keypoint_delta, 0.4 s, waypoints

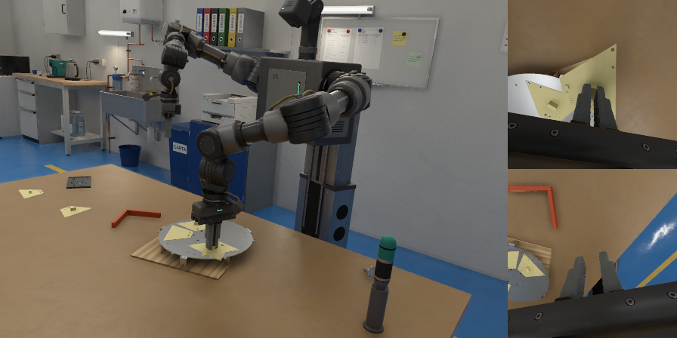R -303 305 1532, 0 100 0, -16 -1 99, 22. L -76 495 1012, -1 100 0, -81 -1 -59, 7. Base. Camera 1353, 2 26 96, 100 -7 0

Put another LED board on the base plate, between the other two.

R500500500 L437498578506501502496501496 B500500500
